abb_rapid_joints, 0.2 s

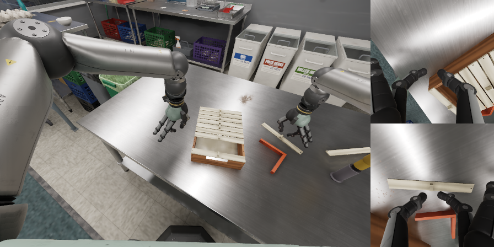R joints 94 47 -116 53 -73 16 -123, 606 -507 56, -1 0 -100, -75 -66 0, 21, tips 0 -20 145, 23 102 129, 0 18 147, -23 103 129. L joints 108 11 -116 87 -68 19 -69, 558 42 134, 0 0 -100, 58 -82 0, 21, tips 0 20 145, 23 -103 129, 0 -19 147, -23 -103 129. Torso joints 681. Base. Camera 134 0 645, 66 1 -75, 2 -100 0
T_ROB_R: MoveAbsJ [93.9,47.0,-116.1,53.5,-72.7,15.6,-123.1], vmax, fine, tool0;
T_ROB_R: g_MoveTo 21.2;
T_ROB_R: Set_thumb [0.0,-20.4,145.0];
T_ROB_R: Set_index [23.0,102.4,129.2];
T_ROB_R: Set_middle [0.0,18.4,147.0];
T_ROB_R: Set_ring [-23.0,102.7,129.2];
T_ROB_L: MoveAbsJ [108.4,10.8,-116.5,87.1,-68.1,19.0,-69.0], vmax, fine, tool0;
T_ROB_L: g_MoveTo 21.1;
T_ROB_L: Set_thumb [0.0,20.2,144.8];
T_ROB_L: Set_index [23.0,-102.6,129.2];
T_ROB_L: Set_middle [0.0,-18.6,146.7];
T_ROB_L: Set_ring [-23.0,-102.6,129.1];
Set_torso [680.9];
Set_base [0.0,0.0,0.0];

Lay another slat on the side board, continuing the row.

T_ROB_R: MoveAbsJ [90.8,45.4,-115.0,49.9,-71.5,15.8,-118.0], vmax, fine, tool0;
T_ROB_R: Set_thumb [0.0,-20.3,144.9];
T_ROB_R: Set_index [23.0,102.1,129.3];
T_ROB_R: Set_middle [0.0,18.6,146.9];
T_ROB_R: Set_ring [-23.0,102.5,129.2];
T_ROB_L: g_MoveTo 21.6;
T_ROB_L: Set_thumb [0.0,19.8,145.0];
T_ROB_L: Set_index [23.0,-102.5,129.3];
T_ROB_L: Set_middle [0.0,-19.0,146.8];
T_ROB_L: Set_ring [-23.0,-102.8,129.6];
Set_base [0.0,0.1,0.0];
